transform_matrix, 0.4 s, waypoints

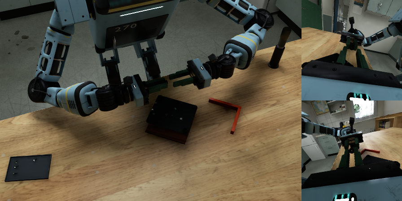R 429 -13 180, 0 100 0, 100 0 0, 15. L 429 32 180, 0 -100 0, -100 0 0, 29. Camera 1156 -321 1022, -61 22 -77, 35 94 -1
right matrix: -0.004 1.000 0.003 0.429 0.000 -0.003 1.000 -0.013 1.000 0.004 0.000 0.180; gripper: 0.015
left matrix: -0.004 -1.000 -0.001 0.429 0.003 0.001 -1.000 0.032 1.000 -0.004 0.003 0.180; gripper: 0.029

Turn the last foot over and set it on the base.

right matrix: -0.020 1.000 0.003 0.433 0.035 -0.002 0.999 -0.019 0.999 0.020 -0.035 0.178; gripper: 0.009
left matrix: -0.005 -1.000 0.001 0.423 -0.025 0.000 -1.000 0.080 1.000 -0.005 -0.025 0.185; gripper: 0.034
